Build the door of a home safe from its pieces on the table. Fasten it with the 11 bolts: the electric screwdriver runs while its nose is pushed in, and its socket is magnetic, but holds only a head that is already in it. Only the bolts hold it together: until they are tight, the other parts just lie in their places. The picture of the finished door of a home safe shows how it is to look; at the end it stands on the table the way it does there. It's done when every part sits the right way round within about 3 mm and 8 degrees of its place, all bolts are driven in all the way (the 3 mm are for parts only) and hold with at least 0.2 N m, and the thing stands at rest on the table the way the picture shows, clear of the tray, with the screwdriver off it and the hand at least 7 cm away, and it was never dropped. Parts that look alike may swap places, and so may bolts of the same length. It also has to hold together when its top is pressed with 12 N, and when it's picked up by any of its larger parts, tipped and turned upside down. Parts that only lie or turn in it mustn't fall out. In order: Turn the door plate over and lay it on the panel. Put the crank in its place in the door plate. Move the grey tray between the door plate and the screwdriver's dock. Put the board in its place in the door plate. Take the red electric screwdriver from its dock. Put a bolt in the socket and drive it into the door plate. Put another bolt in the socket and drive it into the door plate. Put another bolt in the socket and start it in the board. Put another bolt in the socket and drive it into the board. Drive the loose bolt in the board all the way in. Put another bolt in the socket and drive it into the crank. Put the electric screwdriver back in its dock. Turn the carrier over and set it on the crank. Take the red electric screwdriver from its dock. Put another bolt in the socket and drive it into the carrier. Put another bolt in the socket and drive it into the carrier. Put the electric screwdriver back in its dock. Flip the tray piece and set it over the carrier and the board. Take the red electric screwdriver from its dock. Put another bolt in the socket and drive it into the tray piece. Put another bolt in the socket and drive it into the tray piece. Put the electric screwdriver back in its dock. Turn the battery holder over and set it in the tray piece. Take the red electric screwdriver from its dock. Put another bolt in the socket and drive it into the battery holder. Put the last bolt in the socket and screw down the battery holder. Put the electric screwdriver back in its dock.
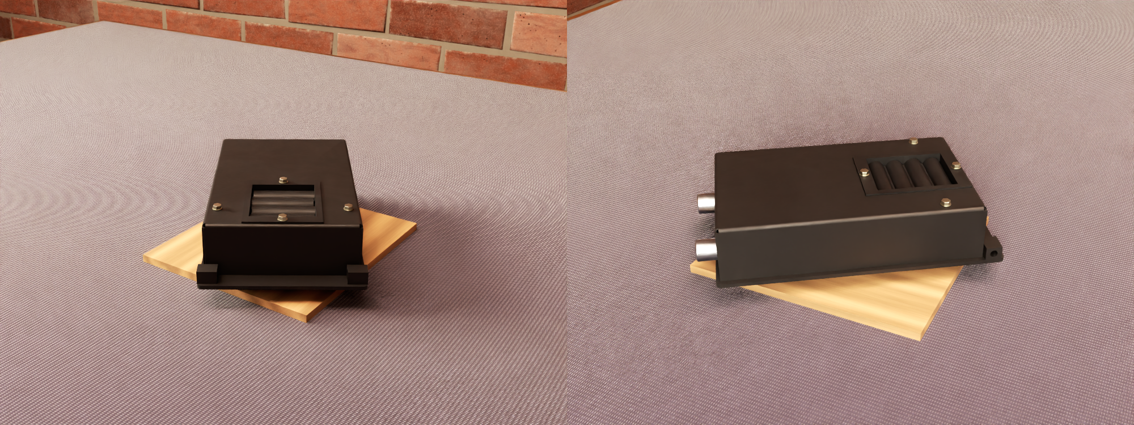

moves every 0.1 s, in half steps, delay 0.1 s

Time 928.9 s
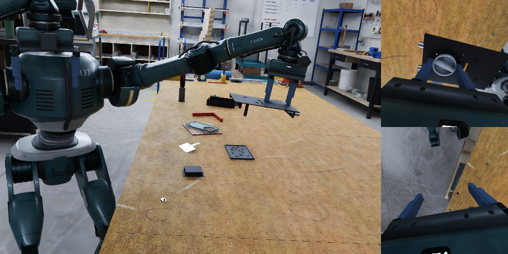C518 R422550443499600500586501552110e355527434 L570564505489599500401489497055e512537532

Le499506504
Le499506504
Le499504504
Le499504504
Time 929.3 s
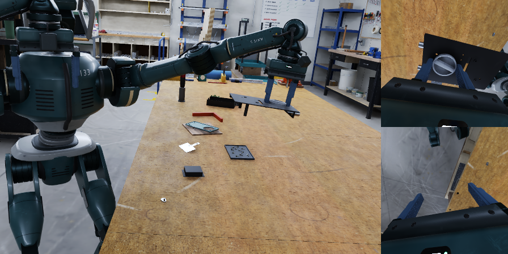C518 R422550443499600500586501552110e355527434 L570564505489599500401489497055e512537532

Le499504504
Le499506504
Le499506504
Le499506504
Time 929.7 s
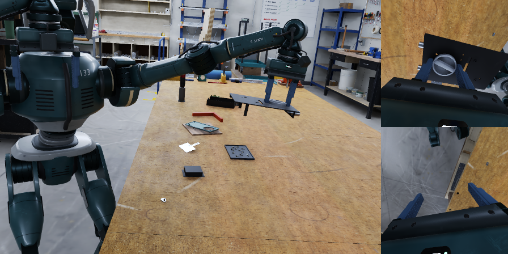C518 R422550443499600500586501552110e355527434 L570564505489599500401489496055e512537532

Le499504504
Le499504504
Le499504504
Le499504504
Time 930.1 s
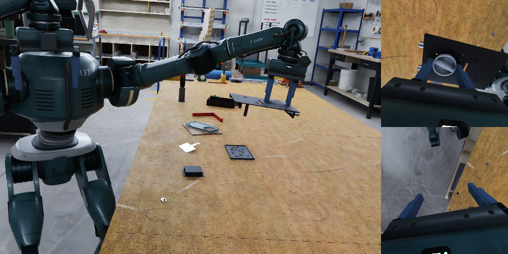C518 R422550443499600500586501552110e355527434 L570564505489599500401489497055e512537532

Le499504504
Le499504504
Le499504504
Le498504503
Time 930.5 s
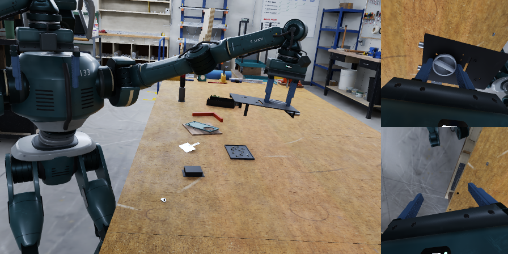C518 R422550443499600500586501552110e355527434 L570564505489599500401489496055e512537532

Le498504503
Le499504504
Le499504504
Le499504504
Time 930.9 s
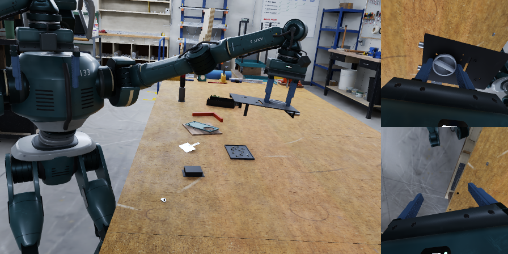C518 R422550443499600500586501552110e355527434 L570564505489599500401489497055e512537532

Le499504504
Le499504504
Le499504504
Le499504504
